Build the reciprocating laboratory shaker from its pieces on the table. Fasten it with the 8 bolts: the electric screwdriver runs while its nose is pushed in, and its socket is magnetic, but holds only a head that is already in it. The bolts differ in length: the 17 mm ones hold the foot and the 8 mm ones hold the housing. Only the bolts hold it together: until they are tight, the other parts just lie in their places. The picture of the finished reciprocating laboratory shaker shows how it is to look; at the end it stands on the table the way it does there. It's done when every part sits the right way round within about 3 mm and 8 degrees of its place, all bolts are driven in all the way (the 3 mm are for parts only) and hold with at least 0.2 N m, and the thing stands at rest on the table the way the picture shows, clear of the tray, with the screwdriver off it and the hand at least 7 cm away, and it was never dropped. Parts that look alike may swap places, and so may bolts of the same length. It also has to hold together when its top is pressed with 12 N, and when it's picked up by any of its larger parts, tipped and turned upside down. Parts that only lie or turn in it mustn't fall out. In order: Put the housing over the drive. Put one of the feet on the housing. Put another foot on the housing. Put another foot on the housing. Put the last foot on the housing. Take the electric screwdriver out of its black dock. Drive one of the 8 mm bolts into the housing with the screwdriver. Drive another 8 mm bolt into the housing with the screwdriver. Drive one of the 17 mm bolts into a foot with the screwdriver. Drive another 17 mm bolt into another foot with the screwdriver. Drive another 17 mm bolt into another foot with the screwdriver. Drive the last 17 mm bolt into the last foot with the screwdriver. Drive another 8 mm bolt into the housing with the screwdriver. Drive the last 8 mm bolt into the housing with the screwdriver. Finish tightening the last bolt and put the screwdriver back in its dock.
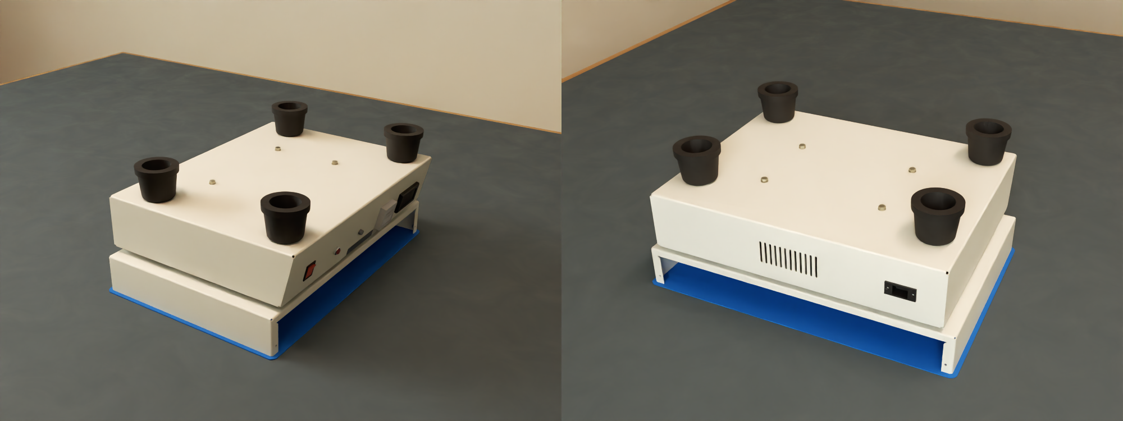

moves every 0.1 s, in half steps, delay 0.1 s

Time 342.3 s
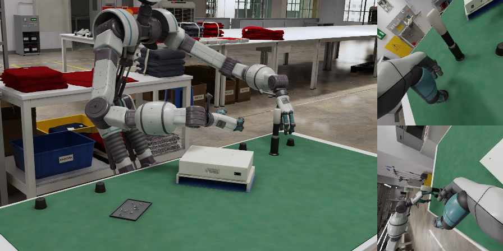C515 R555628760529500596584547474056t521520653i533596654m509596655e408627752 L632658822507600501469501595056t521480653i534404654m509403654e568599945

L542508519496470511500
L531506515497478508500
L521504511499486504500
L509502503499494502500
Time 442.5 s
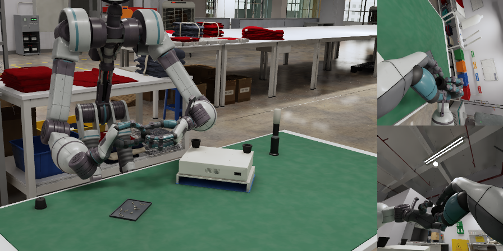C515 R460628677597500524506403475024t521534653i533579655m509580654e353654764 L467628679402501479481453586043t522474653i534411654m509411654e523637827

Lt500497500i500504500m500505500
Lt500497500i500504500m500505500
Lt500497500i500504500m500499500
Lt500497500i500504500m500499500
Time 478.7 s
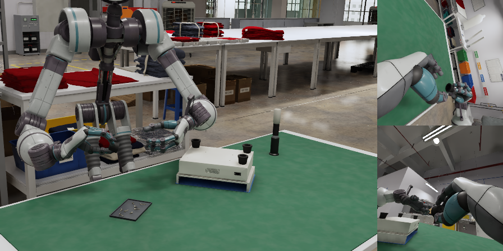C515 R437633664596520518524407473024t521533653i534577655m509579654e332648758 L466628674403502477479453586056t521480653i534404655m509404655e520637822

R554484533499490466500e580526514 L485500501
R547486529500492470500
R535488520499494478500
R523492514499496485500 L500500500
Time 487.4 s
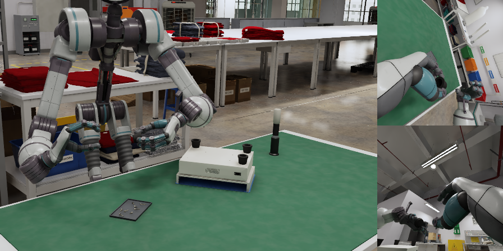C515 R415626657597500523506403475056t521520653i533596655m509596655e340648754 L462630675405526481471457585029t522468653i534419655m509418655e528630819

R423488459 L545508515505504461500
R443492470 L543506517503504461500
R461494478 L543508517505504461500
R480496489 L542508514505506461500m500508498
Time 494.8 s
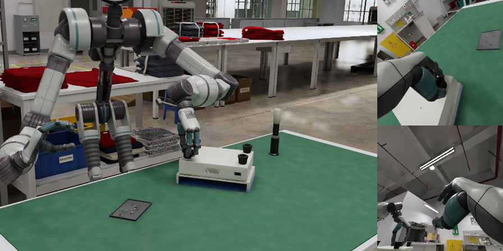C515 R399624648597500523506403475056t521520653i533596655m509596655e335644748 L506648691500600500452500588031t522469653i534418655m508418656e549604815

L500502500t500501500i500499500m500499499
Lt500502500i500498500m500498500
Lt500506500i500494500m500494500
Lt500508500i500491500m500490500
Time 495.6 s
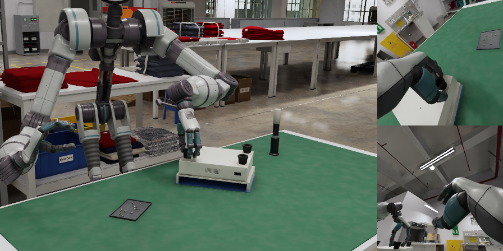C515 R399624648597500523506403475056t521520653i533596655m509596655e335644748 L506648691500600500452500588057t521481653i534404655m509403654e549604816

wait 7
L500498500
L500488500
L500474500
L500458500
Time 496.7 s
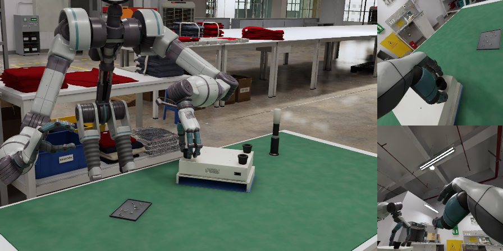C515 R399624648597500523506403475056t521520653i533596655m509596655e335644748 L506647691500600500452500588057t521481653i534404655m509403654e549603815

L500450500e510476491
L502450501
L502460501
L499478502
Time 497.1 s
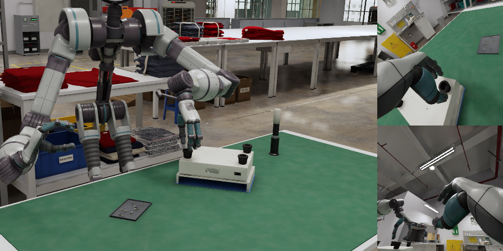C515 R399624648597500523506403475056t521520653i533596655m509596655e335644748 L506636691500600500452500588057t521481653i534404655m509403654e551599814

hold
hold
hold
hold
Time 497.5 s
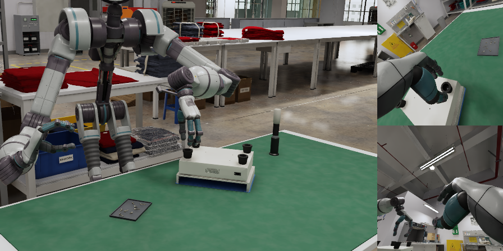C515 R399624648597500523506403475056t521520653i533596655m509596655e335644748 L506635691500600500452500588057t522481653i534404655m509403654e551599813

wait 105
Lt501499500
Lt519490501i500498497m500500499
Lt550467492i499498489m500497495
Lt564440473i499496484m499494492
Lt546422452i500496482m498493487
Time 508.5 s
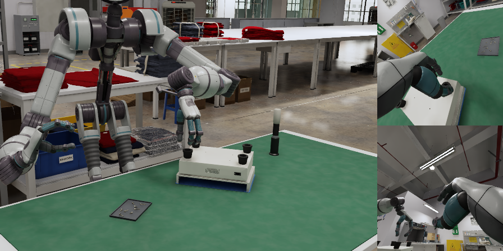C515 R399624648597500523506403475056t521520653i533596655m509596655e335644748 L506635691500600500452500588017t582439639i533402641m508400648e551599813

Lt513430450i500501487m499497489
Lt499461469i500497492m499496493
Lt493482486i500498496m500497497
Lt495495498
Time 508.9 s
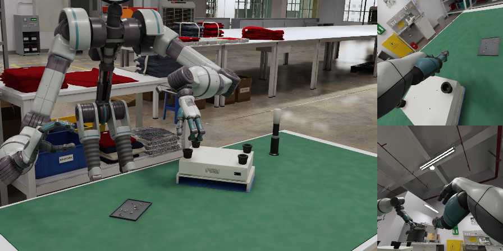C515 R399624648597500523506403475056t521520653i533596655m509596655e335644748 L506635691500600500452500588000t587384598i533400630m507395638e551599813

hold
hold
Rt500499500i500502500m500499499
Rt500491501i497511501m499484492
Rt500479501i495521501m498466471
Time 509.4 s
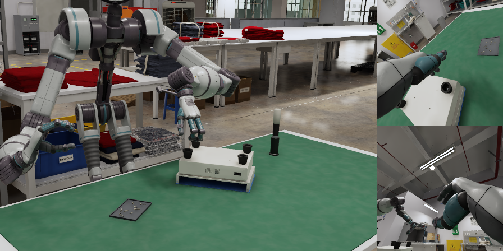C515 R399624648597500523506403475058t521518654i533600655m508592652e335644748 L506635691500600500452500588000t584383599i533400630m507395638e551599813

Rt501475500i491526499m499465454
Rt500477498i493521497m502477452
Rt500485497i493512497m501493473
Rm501497489
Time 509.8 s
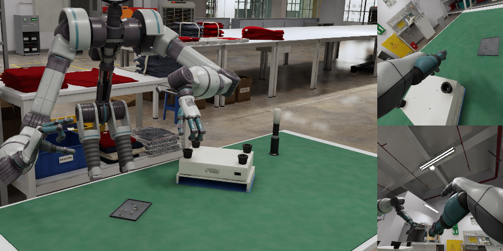C515 R399624648597500523506403475082t521489653i524628653m508556599e335644748 L506635691500600500452500588000t584383599i533400630m507395638e551599813

Rm500499494
hold
hold
hold
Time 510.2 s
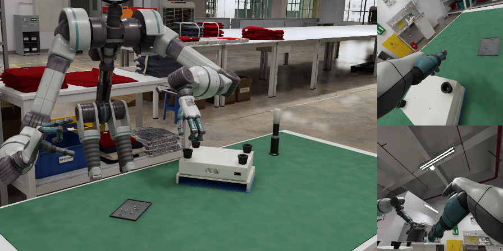C515 R399624648597500523506403475085t521486652i521628653m508555593e335644748 L506635691500600500452500588000t584383599i533400630m507395638e551599813

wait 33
Rt500507502i500498501 L502500501i500506498m500507497
R503502499503498503500t500511501i500495501 L508498507501500498500i500507495m500508494
R505504497506494508500t500513501i500492501 L518498515504500495500t497498499i500507495m500508495
R508506496508490513500t500512500i500490500 L535500529508498490500t499499500i500503499m500503499
R512508496511488518500t500511500i500490500 L550500540511498487500
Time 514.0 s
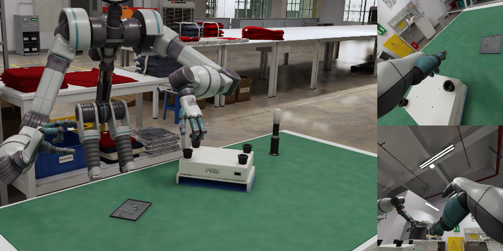C515 R399625648596504527512405472066t522500653i522619655m508555593e334642746 L509635694504600502452500588000t582382598i533407625m507403632e552598815

R517510493515484524500t500511500i500490500 L568502555512498483500e531472540
R520512492518482527500t500509498i500490500 L577502564513498481500
R520512490518482529500t501510492i500489496 L583502568515496480500
R520516490518482529500t502511484i501489490 L579506567517496480500
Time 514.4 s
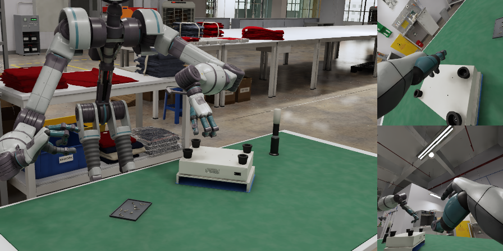C515 R404628647589518541535414463043t522516649i522602652m508555593e330637740 L527635709518598513450498586000t583382599i533408626m507403633e558593825

R519512487518480529500t502510483i502490486 L578502562518498479500e526470541
R520514490519480532500t501507488i502491485 L577500560516498478500
R522512491519482532500t500507494i502492490 L579500560515496480500
R524514491517486531500t500508498i502491495 L582502564515496480500e521472545
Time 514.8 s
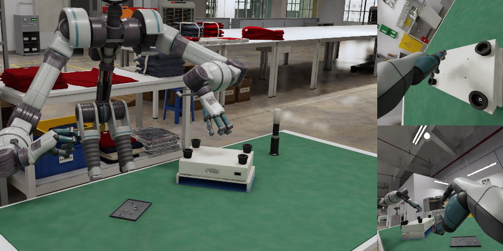C515 R407631646579528555555427459027t524525634i524591636m508555593e328629732 L541635720530593522448496585000t583382599i533408626m507403633e563587834

R522514491516490533500t500510499i501490499 L583504566516496478500
R522514493518490535500t500507500i501489500 L583502568516498478500
R522516493518492535500i501489500 L578506569517498480500
R522516491516494535500t501505500i501493500e491466470 L579502567515496480500e516474548
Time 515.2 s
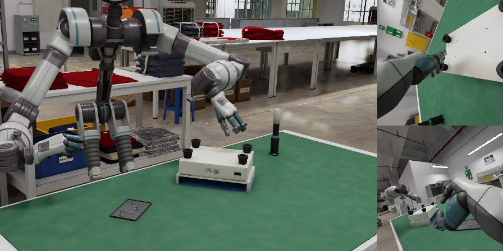C515 R411635644565539566575450456011t524535633i526577635m508555593e328623725 L561636736544583534445495584000t583382599i533408626m507403633e567582845

R522516491515494537500t501506500i501495500 L576502568515496480500
R522516491515494537500t500508500i500497500 L577500571516496478500
R522516491516494535500t500497500i500499500 L577502571516498478500
R522516491516496535500t500498499i500497499m500500497 L580502569515498480500e509476549
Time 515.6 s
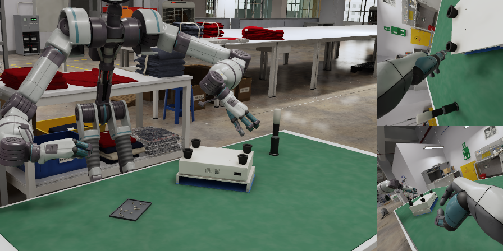C515 R415639643552545573585473455003t524541633i527574635m508555593e329616719 L575636749553573542443494582000t583382599i533408626m507403633e569578855

R524516491515500537500t500498499i500497499m500499496 L581502566515498480500
R524514491512502538500m500499496 L582504564515496480500
R523516493511504537500t500501500i500498500m500500496 L579506565516496478500
R523514493508506539500t500501500m500500496 L579506567516496478500e503480541
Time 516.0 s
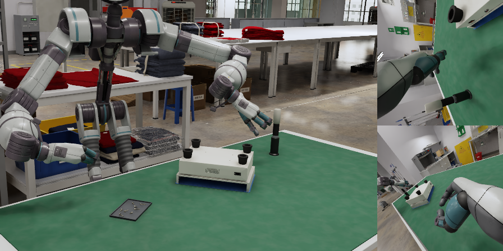C515 R420643642539550578588503453003t524539633i527570635m508554588e332611713 L594636765563558552440494579000t583382599i533408626m507403633e570574865

R523516493508508539500t500502500 L579506567515498480500
R522516493508508539500m500500498 L579504567515498480500
R522518493509508537500 L572506562515498482500
R523518493506510538500t500501500 L562504553512498483500
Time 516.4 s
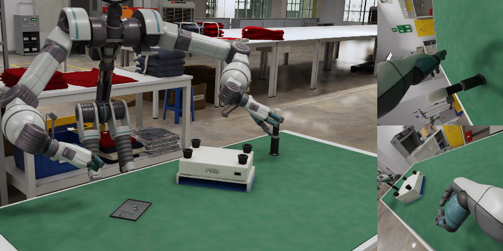C515 R423646641531553579583527450001t524540633i527570635m508554585e334606710 L608636777568545558438494578000t583382599i533408626m507403633e570570873

R523516493504512537500t500501500 L547502537508500488500
R523516495502514537500 L532502524504500493500
R523516495501516534500t500504501i500502501m500500503 L516500510501500496500
R522518493497518535500
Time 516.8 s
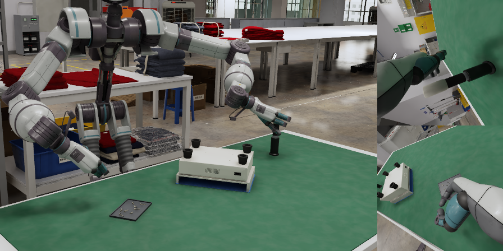C515 R428649639524558578568548444000t524542633i527570635m508554586e336602707 L615636783570539560437494577000t583382599i533408626m507403633e570570876

R522518493497518535500
R522518493497520535500m500500503 L498500499
R523516495495520534500e509480486
R521518494493520533500m500500503
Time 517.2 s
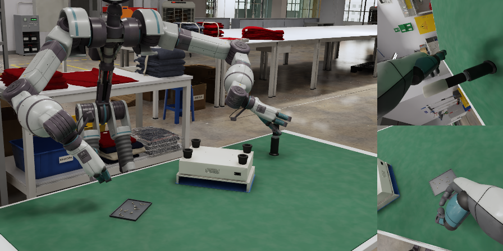C515 R432654638519564574546561435000t524544634i527572636m508554590e339599704 L615636783570538560437494577000t583382599i533408626m507403633e570570876

R521514494492522531500m500500503
R522516497490524530500
R524516498487524527500
R525518496485524526500
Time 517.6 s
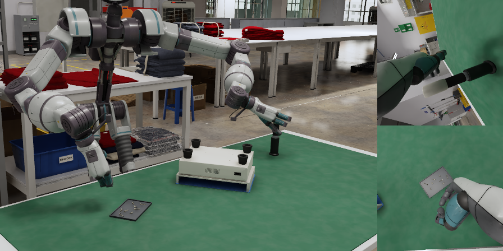C515 R436657637516573566521563425000t524544634i527572636m508554593e341597703 L615636783570538560437494577000t583382599i533408626m507403633e570570876

R524518498483524526500
R523518499481526525500
R523518499482526523500
R522518499482526523500
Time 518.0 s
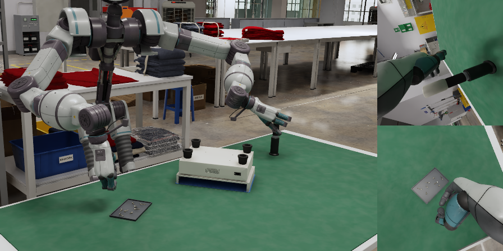C515 R441662635514584553493554416000t524544634i527572636m508554593e345597702 L615636783570538560437494577000t583382599i533408626m507403633e570570876

R522516497480526521500
R522518499477526519500
R521520501475526517500
R520518503472524514500
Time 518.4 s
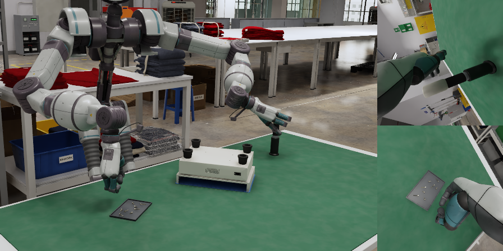C515 R446666634511593536471537412000t524544634i527572636m508554593e350598702 L615636783570538560437494577000t583382599i533408626m507403633e570570876

R521516501471524511500e516508501
R521516501471524511500
R522516499471524511500
R523520501471524509500
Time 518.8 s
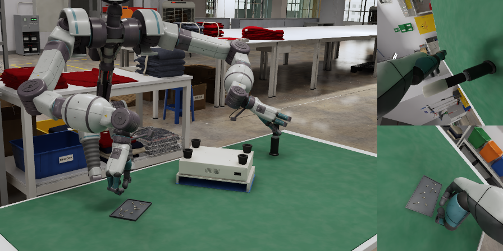C515 R450669633509599514454516413000t524544634i527572636m508554593e354600703 L615636783570538560437494577000t583382599i533408626m507403633e570570876

R523518501473522510500
R518518502476518509500
R515510501483512507500
R508508501488508504500
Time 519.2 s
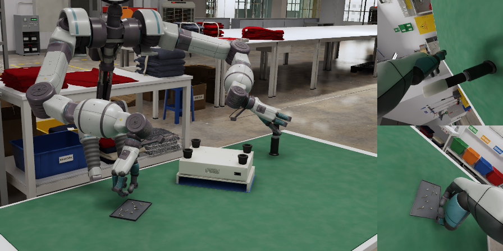C515 R453672633505600500444502417000t524544634i527572636m508554593e361604704 L615636783570538560437494577000t583382599i533408626m507403633e570570876

R504504499
hold
R498500499500502500500
hold
